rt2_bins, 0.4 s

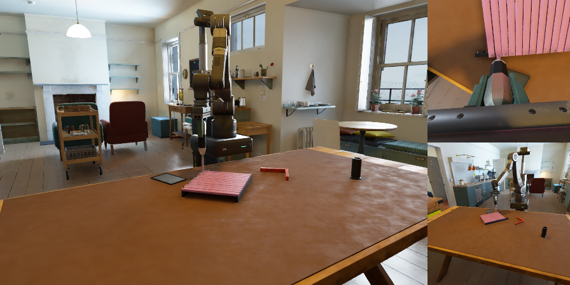R 330 -296 210, 0 -1 -100, 67 -74 1, 33. Base. Camera 1463 -921 415, -84 51 -19, 52 85 -1

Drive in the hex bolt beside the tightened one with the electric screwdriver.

0 127 128 127 128 128 128 254 128 128 128
